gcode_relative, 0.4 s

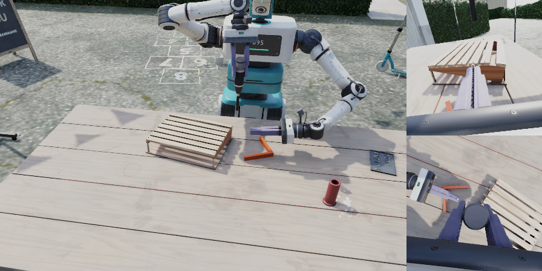R 425 -62 353, 33 8 -94, 23 -97 0, 36. L 435 11 99, 1 -99 -12, -100 -1 0, 2. Base. Camera 1634 -20 875, -82 -13 -56, -15 99 0

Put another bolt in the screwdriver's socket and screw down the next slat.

T1 G91 G1 X12.0 Y55.2 Z-48.5 A-0.2 B-0.1 C2.0 S20.3
T2 G91 G1 X0.0 Y0.0 Z0.0 A0.0 B0.0 C0.0 S0.0
